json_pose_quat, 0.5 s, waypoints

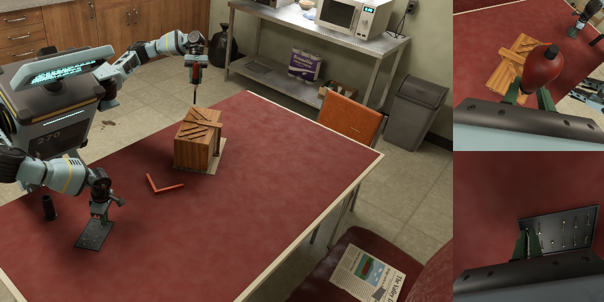R 481 -56 19, 0 -1 -100, 58 -81 1, 6. L 262 624 325, 51 -48 -71, -68 -73 0, 33. Base. Camera 1482 -586 1174, -51 63 -59, 73 68 8
{"right": {"position": [0.481, -0.056, 0.019], "rotation": [0.003, 0.953, 0.304, 0.001], "gripper": 0.006}, "left": {"position": [0.262, 0.624, 0.325], "rotation": [0.141, 0.860, -0.339, 0.354], "gripper": 0.033}, "base": [0.000, 0.000, 0.000]}

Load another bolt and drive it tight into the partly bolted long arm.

{"right": {"position": [0.480, -0.056, 0.015], "rotation": [0.003, 0.952, 0.305, 0.000], "gripper": 0.008}, "left": {"position": [0.262, 0.624, 0.323], "rotation": [0.143, 0.859, -0.338, 0.356], "gripper": 0.023}}
